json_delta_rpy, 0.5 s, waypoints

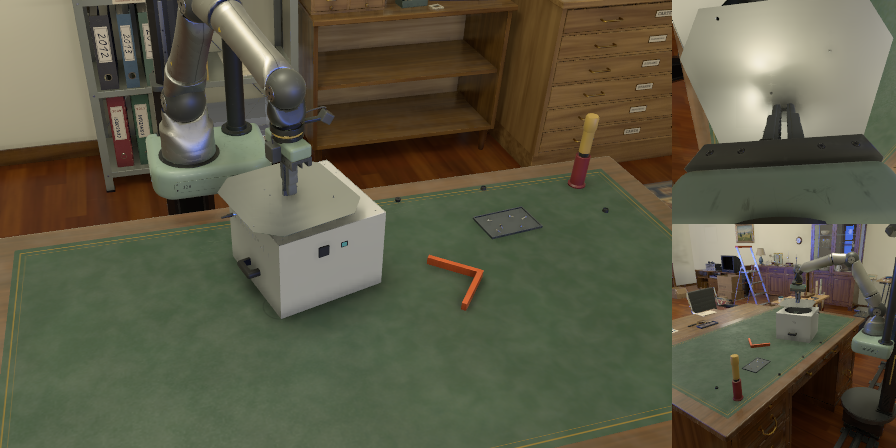R 574 158 248, -1 2 -100, 96 28 -1, 8. Base. Camera 1854 -133 1065, -78 24 -57, 28 96 2

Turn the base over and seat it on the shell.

{"arm": {"position": {"x": 4.2, "y": 0.0, "z": 0.4}, "rotation": {"roll": -0.4, "pitch": -0.3, "yaw": 20.8}, "grip": 0.00}}
